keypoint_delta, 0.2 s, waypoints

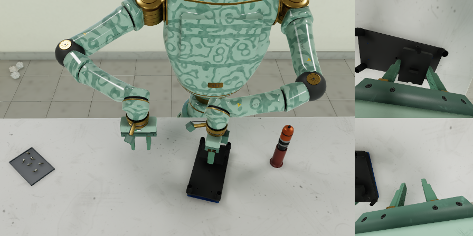R -114 882 713, 0 100 0, -100 0 -1, 40. L 132 942 734, 0 100 1, 25 -1 97, 64. Base. Camera 1772, 1 72 69, 100 -1 0

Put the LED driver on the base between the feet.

R500500500 L500513500497501489502501509 B500500500
